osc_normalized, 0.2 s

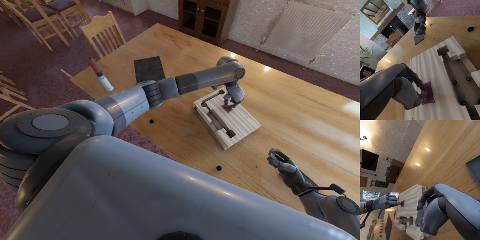R 359 -287 120, 35 94 1, 77 -29 -57, 0, tips 18 39 107, 24 50 109, 6 43 72, -13 41 64. L 569 -88 93, 10 7 -99, 26 96 9, 0, tips 16 -34 123, 24 -56 125, 6 -44 71, -13 -41 63. Base. Head 21 62. Camera 110 23 647, 44 17 -88, 36 -93 0

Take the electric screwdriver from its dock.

[0.000, 0.000, 0.000, 0.000, 0.000, 0.000, 1.00, 0.000, 0.000, 0.000, 0.000, 0.000, 0.000, 0.000, 0.000, 0.000, 0.000, 0.000, 0.000, 0.003, -0.004, 0.062, 0.000, 0.000, 0.000, 0.83, 0.000, 0.000, 0.000, 0.006, -0.006, -0.001, 0.000, 0.000, 0.015, 0.000, 0.000, 0.006, 0.000, 0.000, 0.000, 0.000, 0.000]
